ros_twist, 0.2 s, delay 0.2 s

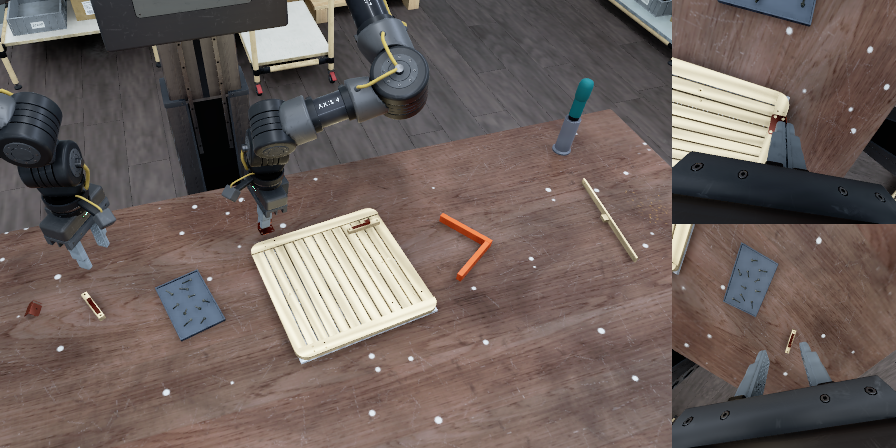R 432 -271 203, 0 1 -100, 81 -58 0, 43. L 348 50 94, -4 -11 -99, -98 -20 6, 0. Base. Camera 1188 -60 1007, -64 21 -74, 30 95 1

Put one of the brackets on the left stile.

right_twist: {linear: {x: 0.000, y: 0.000, z: 0.000}, angular: {x: 0.00, y: 0.00, z: 0.00}}
right_gripper: {position: 0.043}
left_twist: {linear: {x: 0.000, y: 0.003, z: -0.069}, angular: {x: 0.00, y: 0.00, z: 0.00}}
left_gripper: {position: 0.000}
cmd_vel: {linear: {x: 0.000, y: 0.000}, angular: {z: 0.00}}
